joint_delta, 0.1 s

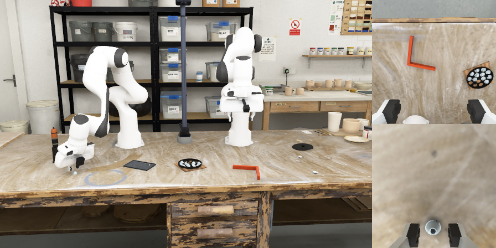R joints -13 29 -11 130 -28 31 -47, 505 -589 33, -22 -26 -94, -75 66 0, 34. L joints 9 4 5 119 0 57 14, 605 231 294, 0 0 -100, 0 -100 0, 80. Camera 2013 -113 618, -97 6 -24, 6 100 0

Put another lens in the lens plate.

R500505500497500498501500
